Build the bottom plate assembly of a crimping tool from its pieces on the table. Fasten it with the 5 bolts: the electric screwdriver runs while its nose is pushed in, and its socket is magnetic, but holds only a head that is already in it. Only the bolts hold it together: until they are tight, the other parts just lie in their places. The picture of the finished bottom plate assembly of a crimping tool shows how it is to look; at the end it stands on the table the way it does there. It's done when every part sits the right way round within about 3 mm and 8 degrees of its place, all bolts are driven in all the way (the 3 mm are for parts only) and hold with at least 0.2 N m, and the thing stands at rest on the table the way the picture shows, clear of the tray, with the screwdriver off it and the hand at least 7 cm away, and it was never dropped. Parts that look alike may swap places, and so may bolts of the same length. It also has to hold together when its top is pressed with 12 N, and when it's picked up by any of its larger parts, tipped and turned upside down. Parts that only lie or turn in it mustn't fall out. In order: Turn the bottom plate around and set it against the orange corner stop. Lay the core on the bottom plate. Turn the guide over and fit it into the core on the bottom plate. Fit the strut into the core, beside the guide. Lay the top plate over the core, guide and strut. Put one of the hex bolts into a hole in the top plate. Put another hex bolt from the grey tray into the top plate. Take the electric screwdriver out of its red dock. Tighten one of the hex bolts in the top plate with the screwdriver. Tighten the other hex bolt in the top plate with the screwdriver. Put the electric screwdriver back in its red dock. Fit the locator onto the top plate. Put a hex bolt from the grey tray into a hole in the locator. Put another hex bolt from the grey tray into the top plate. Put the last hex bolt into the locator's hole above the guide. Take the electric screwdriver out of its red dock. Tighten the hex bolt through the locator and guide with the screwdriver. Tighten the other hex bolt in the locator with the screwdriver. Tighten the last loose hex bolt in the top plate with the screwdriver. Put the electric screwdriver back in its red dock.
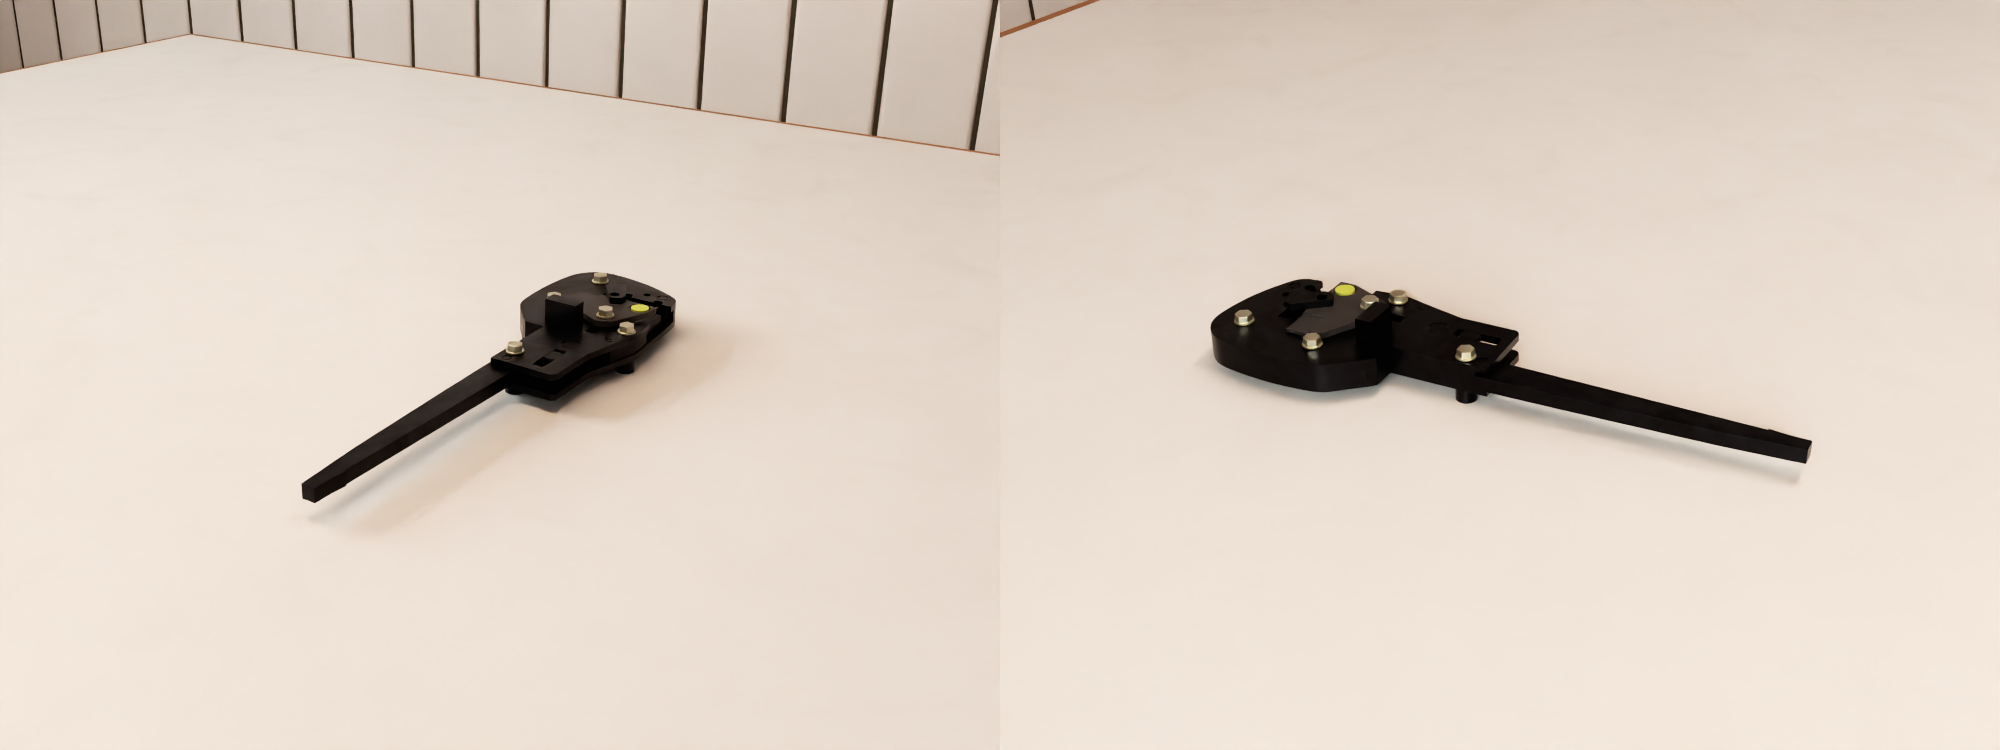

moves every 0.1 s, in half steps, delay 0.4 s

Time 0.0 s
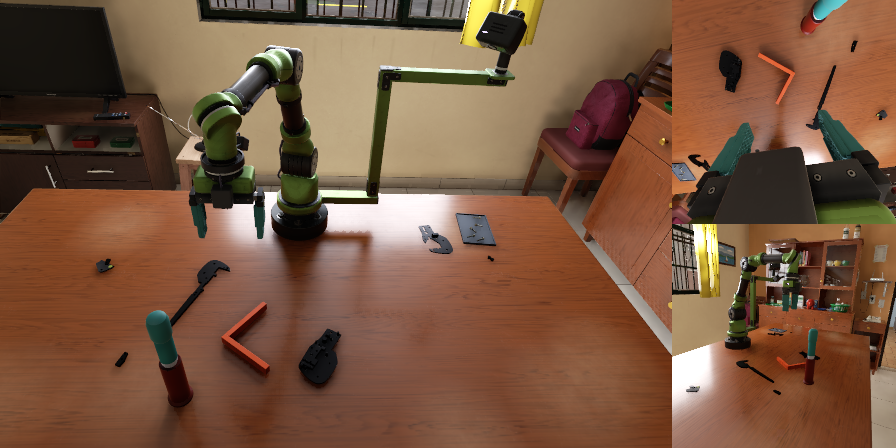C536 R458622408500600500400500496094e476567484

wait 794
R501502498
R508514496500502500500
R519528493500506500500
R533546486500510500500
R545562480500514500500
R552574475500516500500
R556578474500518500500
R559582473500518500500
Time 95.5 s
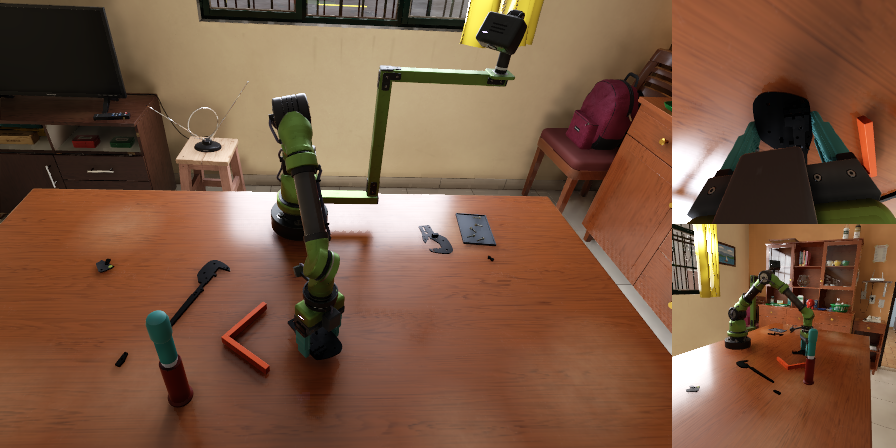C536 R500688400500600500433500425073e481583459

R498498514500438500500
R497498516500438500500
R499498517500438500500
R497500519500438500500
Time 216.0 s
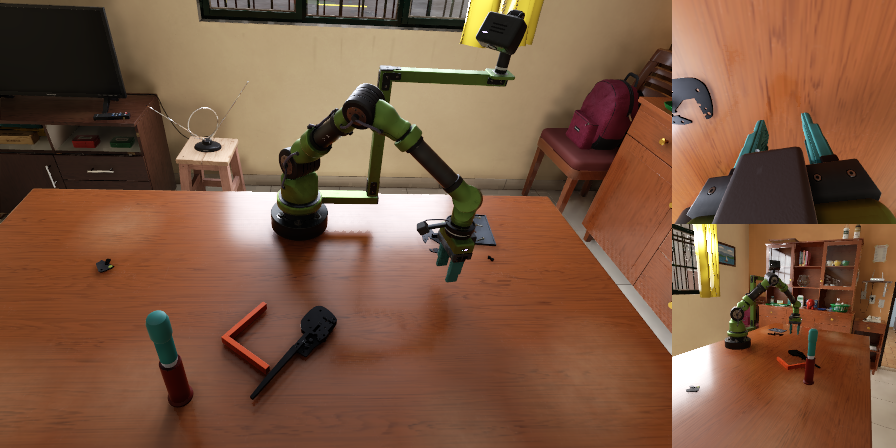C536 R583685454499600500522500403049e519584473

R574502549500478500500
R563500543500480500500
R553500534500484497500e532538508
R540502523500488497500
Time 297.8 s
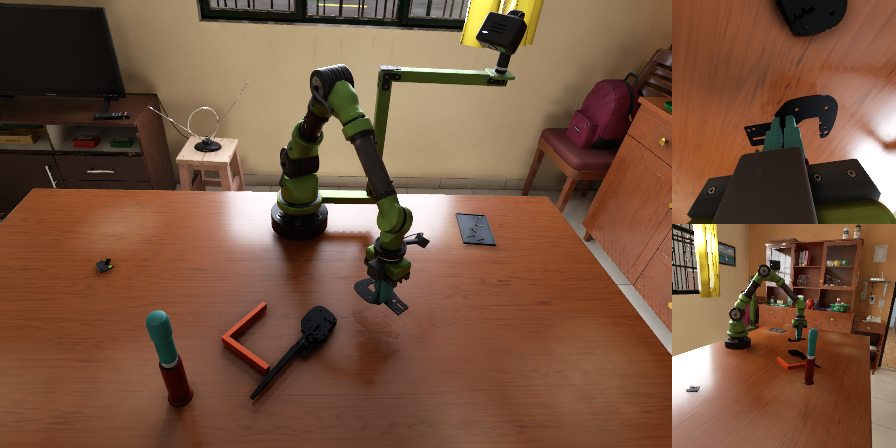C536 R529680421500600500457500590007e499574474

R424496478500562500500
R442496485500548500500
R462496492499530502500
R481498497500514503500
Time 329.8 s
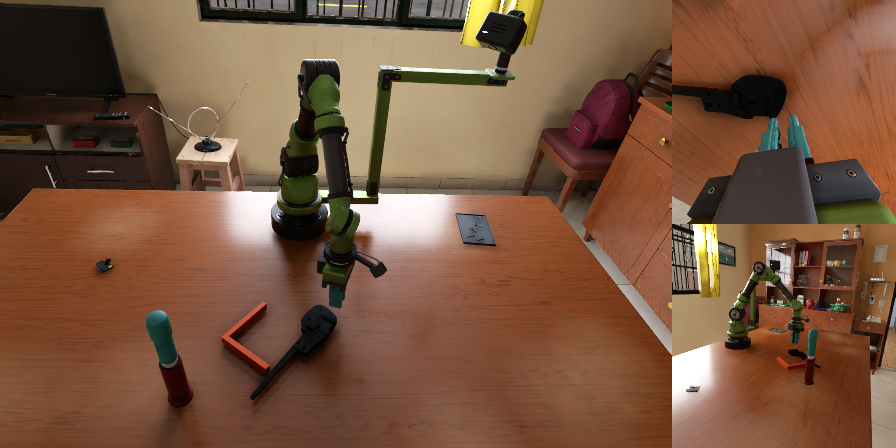C536 R511679422500600500525500597015e495571478

R580496567501456498500
R577496567500456500516
R577496567500456500500
R580496567501456498517
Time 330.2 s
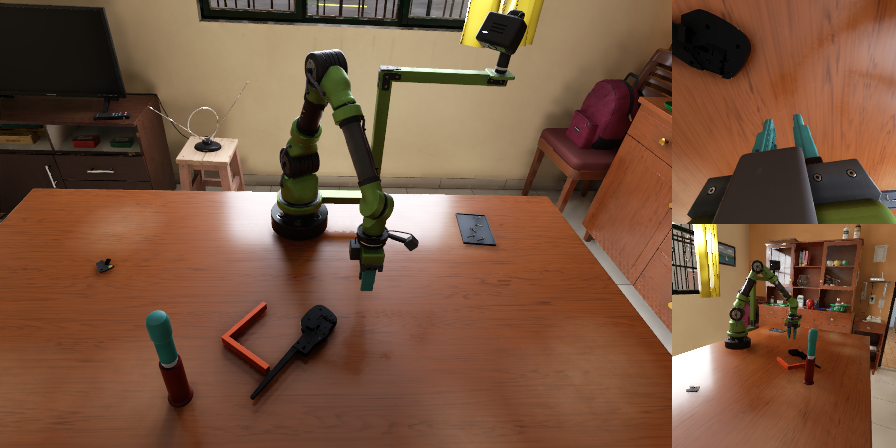C536 R529678436499600500491500600034e498569485

R580496567501456498500
R579496568500456500513
R580496567500456500500
R578496565502456501508
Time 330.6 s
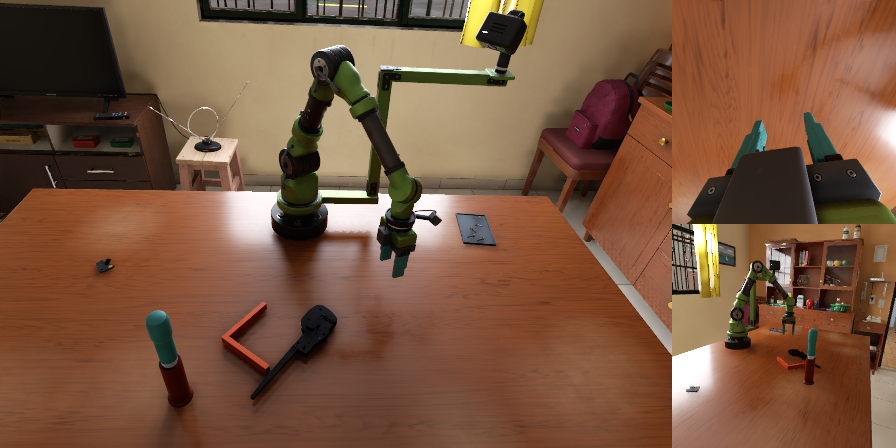C536 R546677451500600499459500591062e502568489

R578494565501456498500
R578496565501456498503
R580496564500456500500
R581496565500456500500e543526489
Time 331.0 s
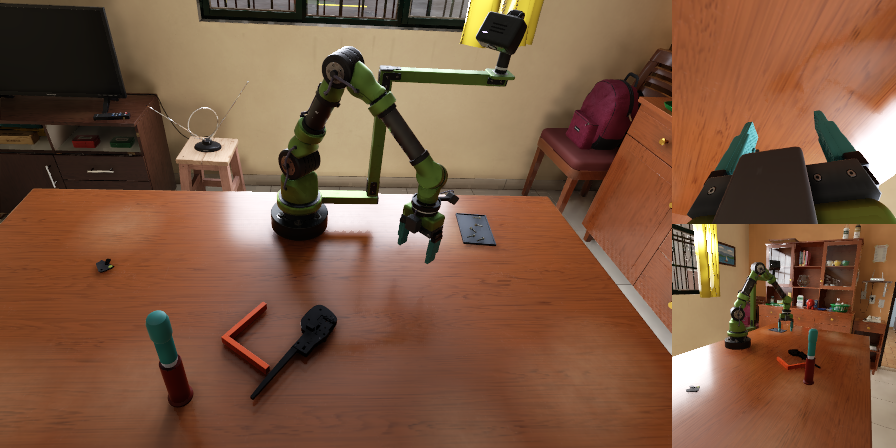C536 R563676465499600500432500573089e508569491

R581496565501456498500e542530481
R580496564501456498500e546538476
R575498563500458500500e549542479
R572500557500462500500e551546480
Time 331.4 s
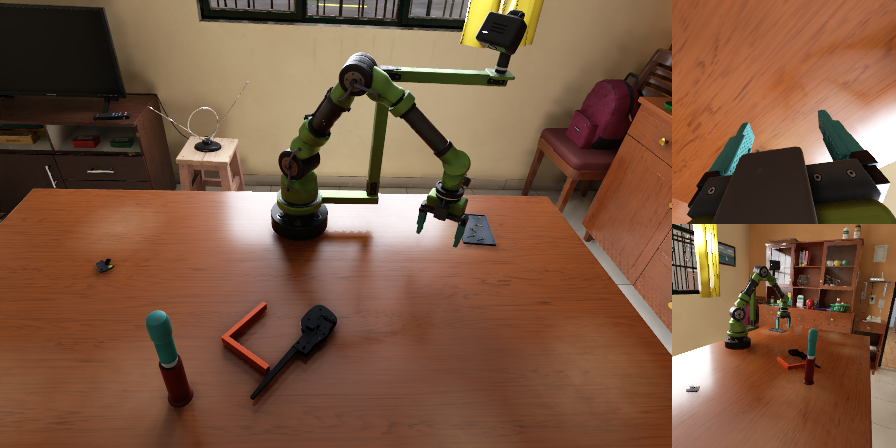C536 R582675481499600500409499542093e519574491

R560498550501468498500e543542486
R545496540501474498500e533534491
R532496530500480497500
R523496519498488499500e515518497
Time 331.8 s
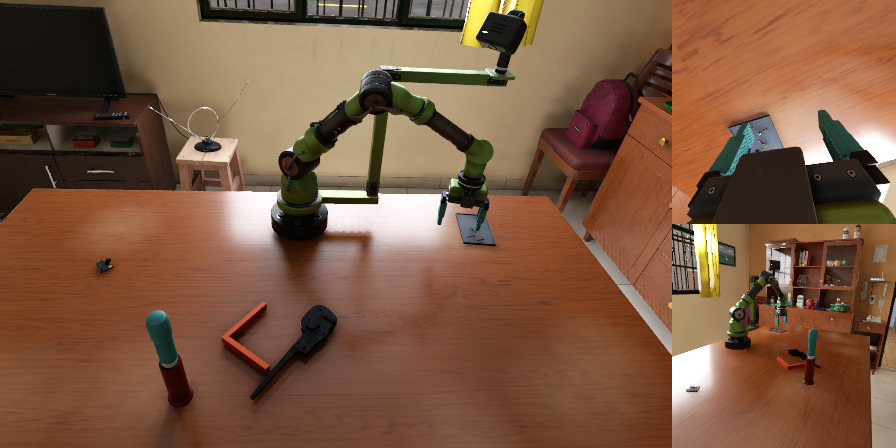C536 R599675494499600500401499512093e529584486

R512498510500494500500
hold
hold
hold
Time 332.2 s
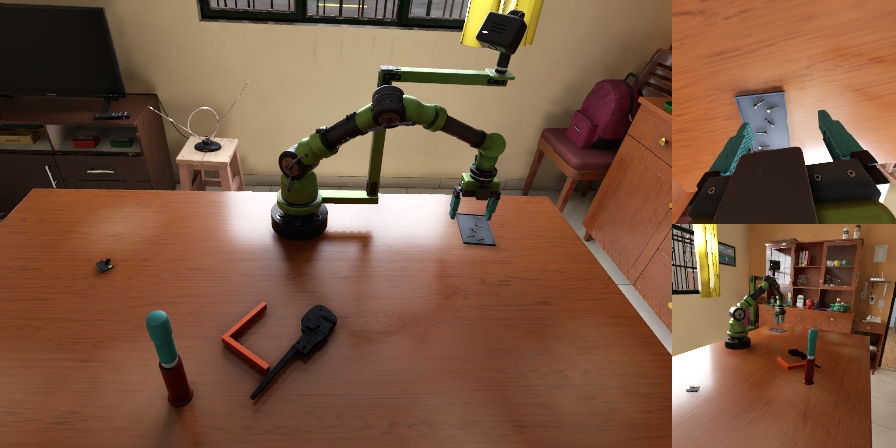C536 R606674501500600500400500498093e534588486

hold
hold
hold
hold
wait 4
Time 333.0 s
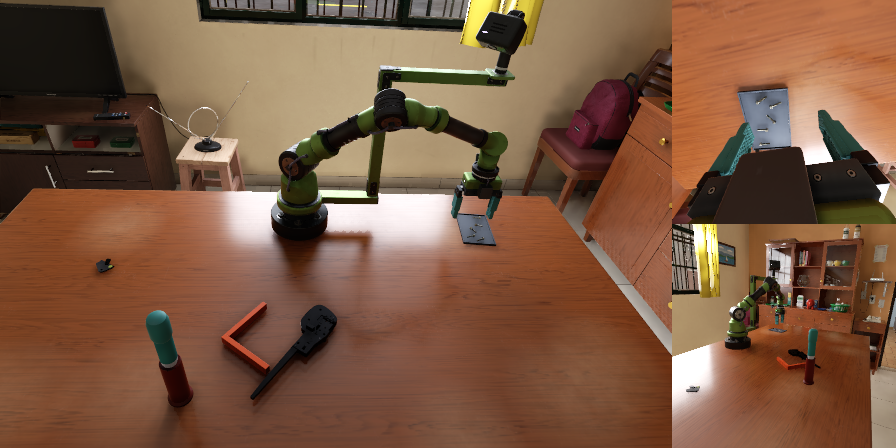C536 R607674502500600500400500496093e536590485

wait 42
R500500500500494500500
R503502500500484500500e503512487
R507506501500472500500
R507508501500462500497
R509510502500450500507
R510514503500442500490e512520489
R512514502500440500500
R511512499500440500468
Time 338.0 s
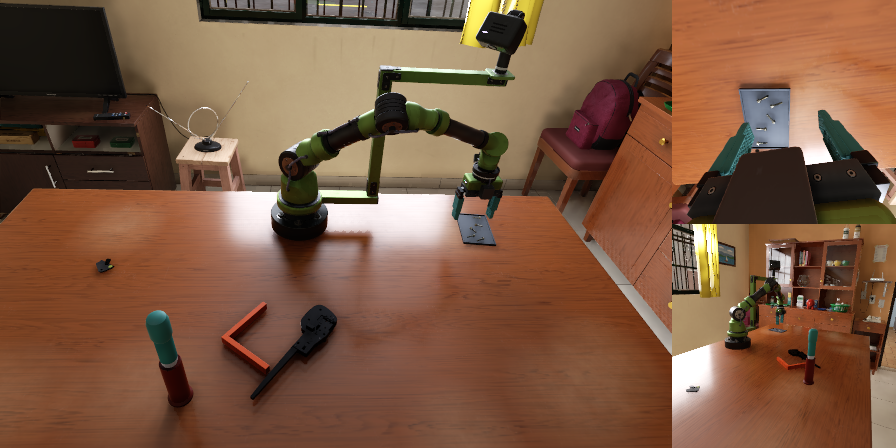C536 R608675502500600500401500485093e536592483

R512514502500438500500
R513514500500438500467
R513514500500438500500
R512514502500438500489
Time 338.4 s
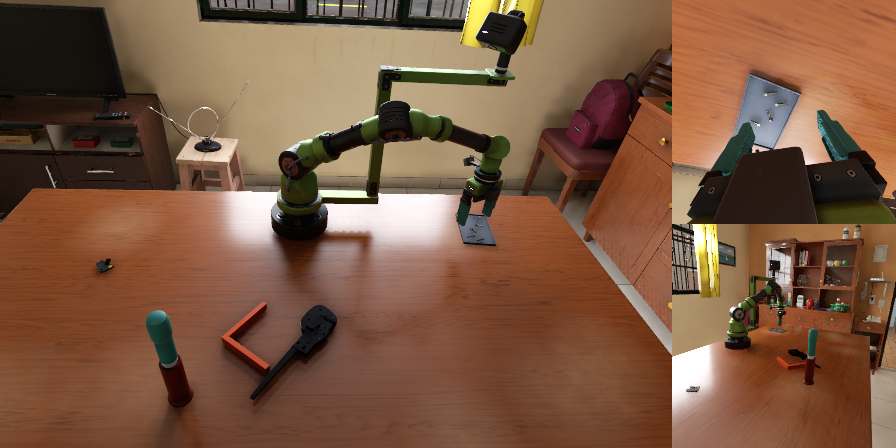C536 R610677502500600500418500442083e539596482

R512514502500438500500
R510514501500438500500e509520492
R508514499500442500500
R508512499500446500500
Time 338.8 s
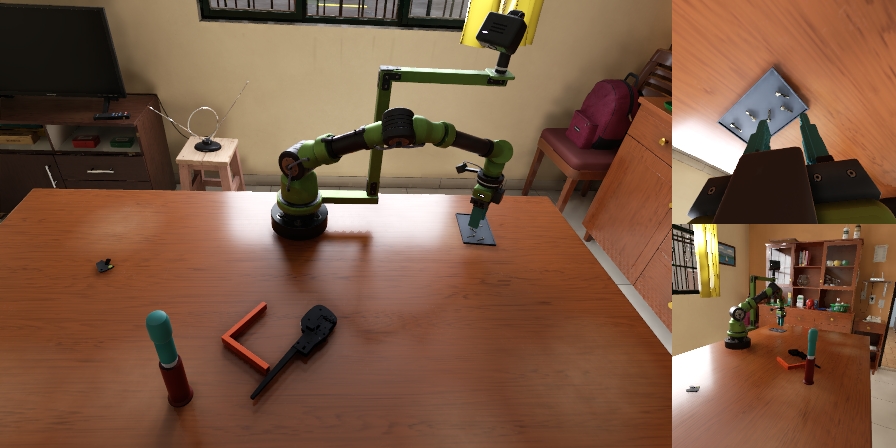C536 R612680502499600500448500415043e541599481

R509510502500454500500
R507508501501462498500
R506506499500472500500
R503504500500482500500
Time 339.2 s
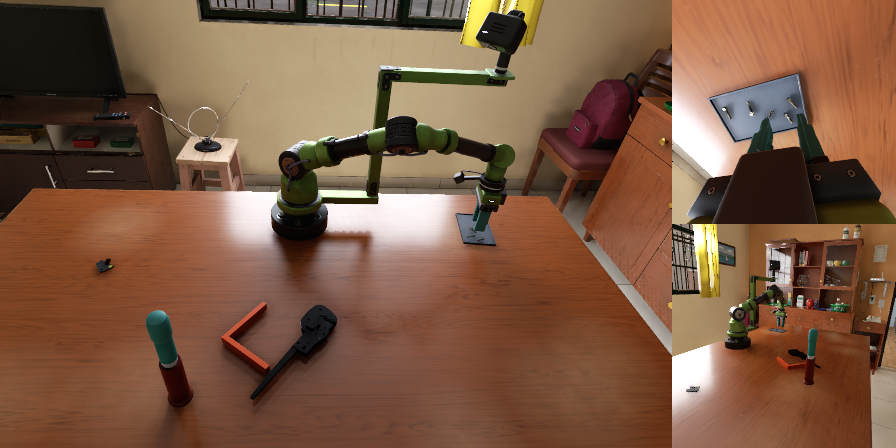C536 R614683502499600500491500400036e543603480

R502502501500490500500
hold
R501500498
hold
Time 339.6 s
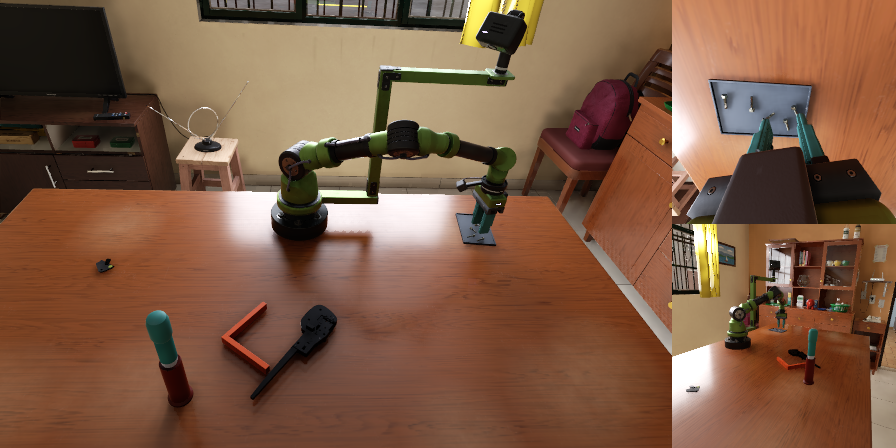C536 R616685502500600500520500402036e545606481

hold
hold
hold
hold
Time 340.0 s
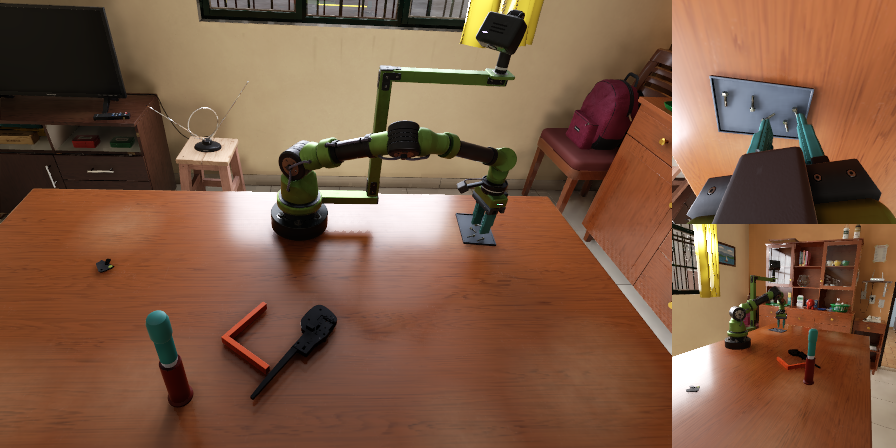C536 R616685503499600500524500403036e545606481

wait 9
R497500500500500500491
R490506499
R483514496500500500479
R474522494
R473526495
R481524495
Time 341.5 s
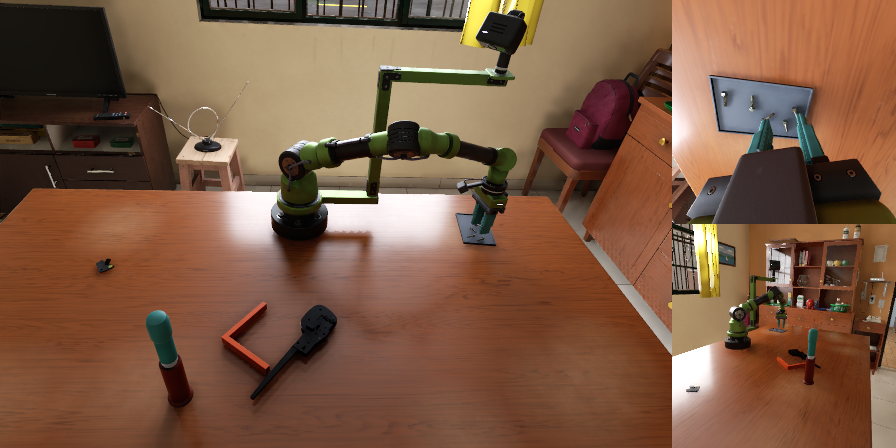C536 R615686502500600500524500403036e544606480

R491520498
hold
R500504500
hold
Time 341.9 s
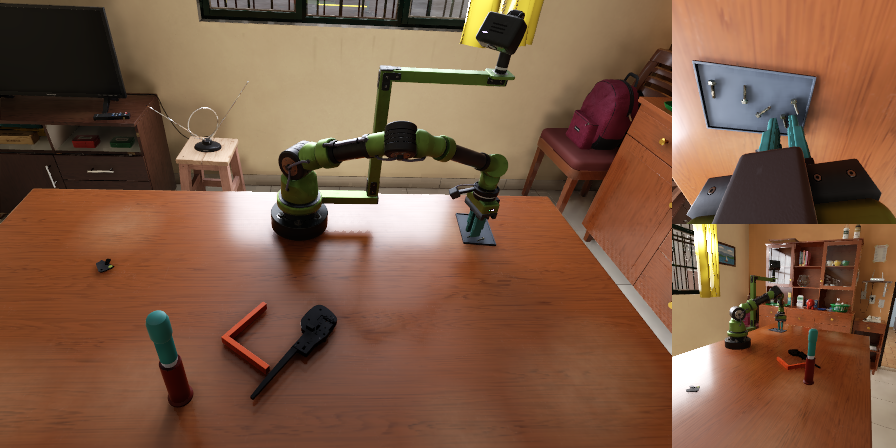C536 R611690501500600500524500403015e542605478

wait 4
R500502500
R500504500
R500504500
R500504500
R500504500
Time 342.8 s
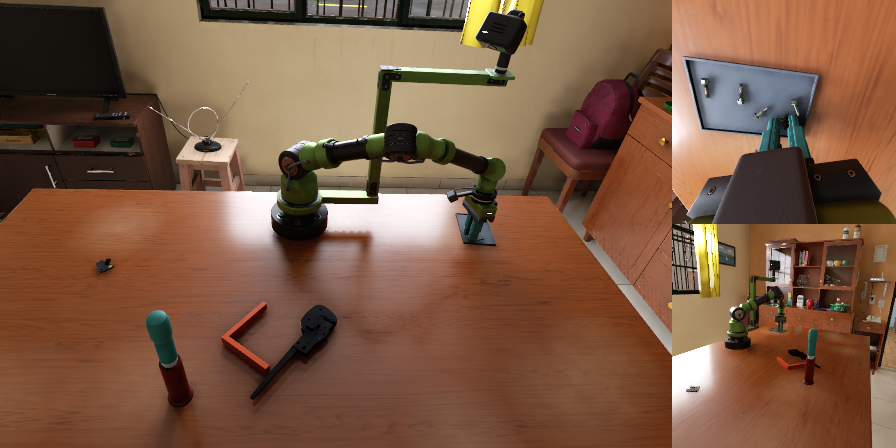C536 R610692501499600500524500403015e542605477

hold
hold
hold
hold
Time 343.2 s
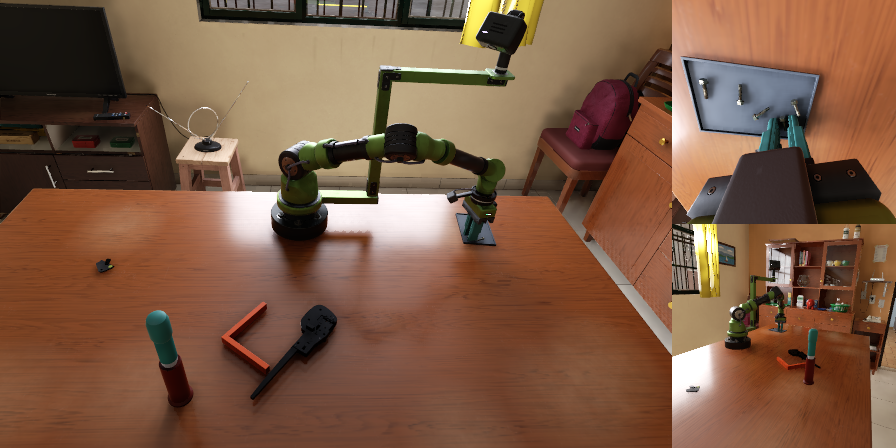C536 R610693501499600500524500403015e543606477

hold
hold
hold
R500500500
R500498500500500500485
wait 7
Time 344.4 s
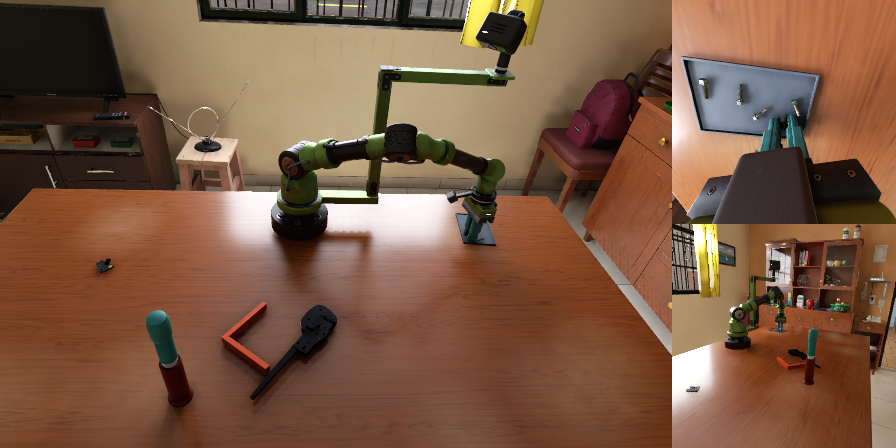C536 R610693501500600500524500403009e543606477

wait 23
R498488499
R497472497e490488494
R483464483
R465466463
R447478445
R433490434500502500500
R425496427
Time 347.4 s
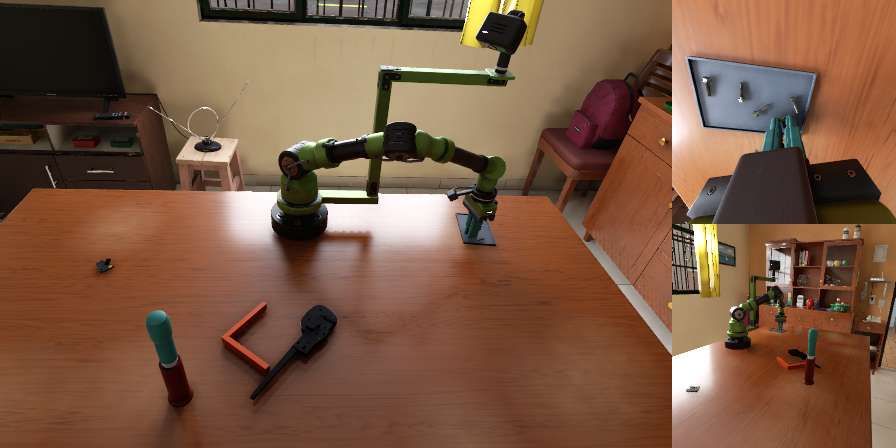C536 R610689500500600500524500403008e540603475

R425498424e429474457
R429500425
R432502425
R431502424
